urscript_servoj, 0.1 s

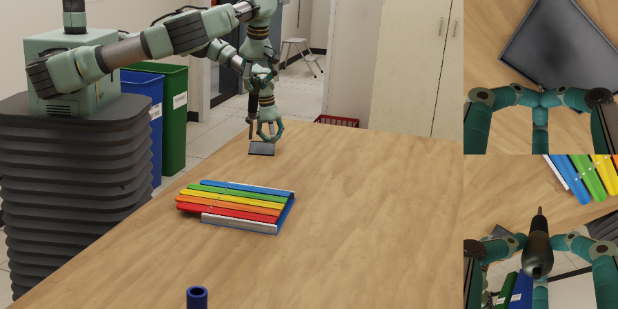R joints 110 6 -90 67 -98 108 19, 532 60 1087, -5 22 -97, -99 -16 2, 28, tips 0 -25 144, 18 10 143, -18 10 143. L joints 94 51 -121 76 -104 64 168, 583 433 792, 18 3 -98, -93 33 -16, 0, tips 0 7 133, 7 -4 133, -6 -4 132. Torso joints 319. Base. Camera 649 -1469 1421, -11 94 -34, 99 12 2
servoj([1.9174, 0.1002, -1.5788, 1.1613, -1.7170, 1.8828, 0.3268]) # right
rq_move(204) # right
set_thumb([0.000, -0.025, 0.144]) # right
set_index([0.018, 0.010, 0.143]) # right
set_middle([-0.018, 0.010, 0.143]) # right
servoj([1.6462, 0.8969, -2.1176, 1.3182, -1.8155, 1.1149, 2.9384]) # left
rq_move(255) # left
set_thumb([0.000, 0.007, 0.133]) # left
set_index([0.007, -0.004, 0.133]) # left
set_middle([-0.006, -0.004, 0.132]) # left
set_torso([0.319])
set_base([0.000, 0.000, 0.0000])

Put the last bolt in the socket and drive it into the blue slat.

servoj([1.9184, 0.1013, -1.5791, 1.1582, -1.7163, 1.8839, 0.3225]) # right
rq_move(231) # right
set_thumb([-0.001, -0.010, 0.137]) # right
set_index([0.006, 0.003, 0.137]) # right
set_middle([-0.001, -0.004, 0.132]) # right
servoj([1.6543, 0.8983, -2.1186, 1.3189, -1.8078, 1.1231, 2.8941]) # left
set_thumb([0.000, 0.002, 0.130]) # left
set_index([0.002, -0.001, 0.129]) # left
set_middle([-0.001, -0.001, 0.129]) # left
set_base([0.000, 0.000, 0.0002])
